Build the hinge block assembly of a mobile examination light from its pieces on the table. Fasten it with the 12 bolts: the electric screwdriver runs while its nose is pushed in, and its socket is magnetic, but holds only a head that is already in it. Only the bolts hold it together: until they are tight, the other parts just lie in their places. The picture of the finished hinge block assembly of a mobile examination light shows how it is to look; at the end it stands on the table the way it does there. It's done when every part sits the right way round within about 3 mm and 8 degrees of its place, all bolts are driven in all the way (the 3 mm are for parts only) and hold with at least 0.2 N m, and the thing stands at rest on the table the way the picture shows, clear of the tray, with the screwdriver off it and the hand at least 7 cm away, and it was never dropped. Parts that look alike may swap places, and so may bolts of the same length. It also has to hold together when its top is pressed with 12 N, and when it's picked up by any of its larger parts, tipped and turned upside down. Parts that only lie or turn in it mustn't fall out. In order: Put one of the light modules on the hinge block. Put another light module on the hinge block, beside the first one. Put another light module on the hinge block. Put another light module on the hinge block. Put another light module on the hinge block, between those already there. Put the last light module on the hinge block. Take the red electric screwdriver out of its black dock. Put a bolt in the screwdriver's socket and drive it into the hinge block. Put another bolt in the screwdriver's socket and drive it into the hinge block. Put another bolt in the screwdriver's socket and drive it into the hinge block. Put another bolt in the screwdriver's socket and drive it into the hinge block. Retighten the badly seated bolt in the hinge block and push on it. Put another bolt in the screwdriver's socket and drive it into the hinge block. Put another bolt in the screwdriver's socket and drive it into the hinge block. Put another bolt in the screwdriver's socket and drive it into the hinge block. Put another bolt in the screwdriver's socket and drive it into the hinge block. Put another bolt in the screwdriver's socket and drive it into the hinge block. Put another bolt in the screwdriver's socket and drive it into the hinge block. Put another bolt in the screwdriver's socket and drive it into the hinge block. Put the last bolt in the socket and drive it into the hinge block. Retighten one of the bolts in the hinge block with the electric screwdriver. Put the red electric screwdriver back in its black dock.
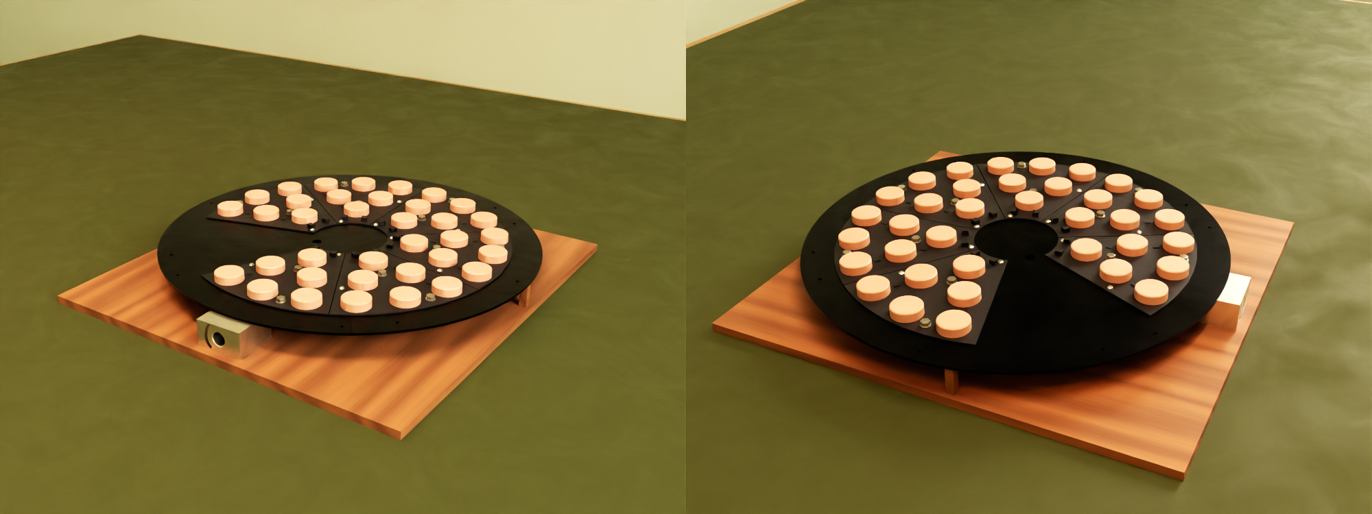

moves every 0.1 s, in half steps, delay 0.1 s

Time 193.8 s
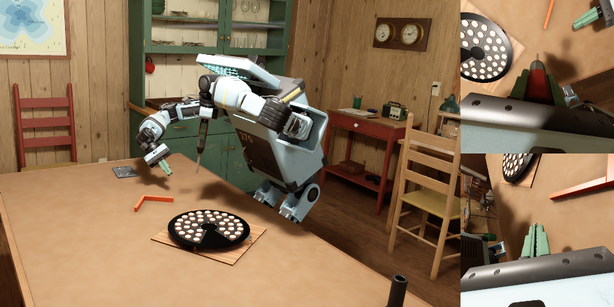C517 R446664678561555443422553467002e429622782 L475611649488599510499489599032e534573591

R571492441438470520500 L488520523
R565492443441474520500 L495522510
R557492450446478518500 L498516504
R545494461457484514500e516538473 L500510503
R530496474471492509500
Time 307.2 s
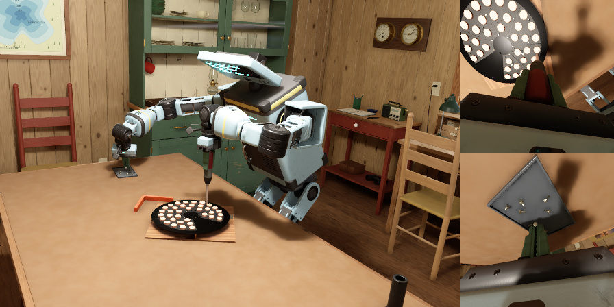C517 R381679742499590544400500499002e426610777 L484641639499600499546501589032e538595585

hold
hold
hold
hold
hold
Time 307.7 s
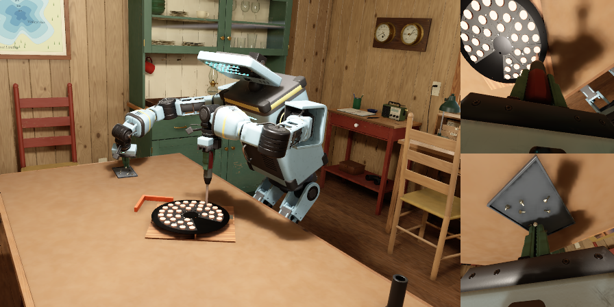C517 R381679742499590544400500499002e426610777 L484641639499600499546501589032e538595585

hold
hold
hold
hold
hold
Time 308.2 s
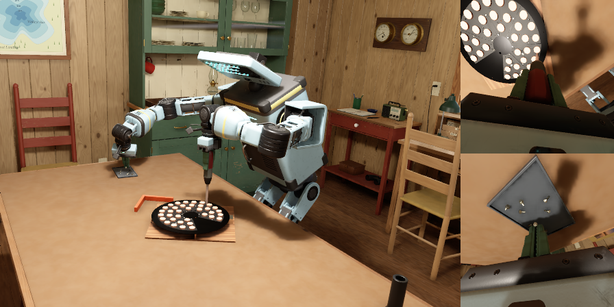C517 R381679742499590544400500499002e426610777 L484641639499600499546501589032e538595585

hold
hold
hold
hold
hold
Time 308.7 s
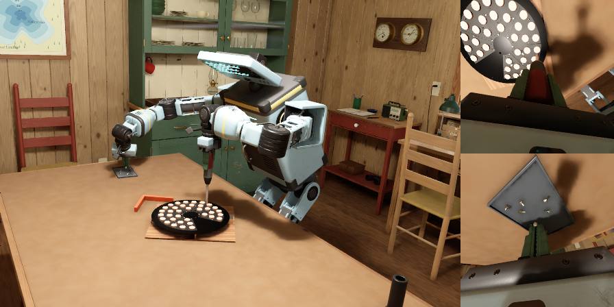C517 R381679742499590544400500499002e426610777 L484641639499600499546501589032e538595585

hold
hold
hold
hold
hold
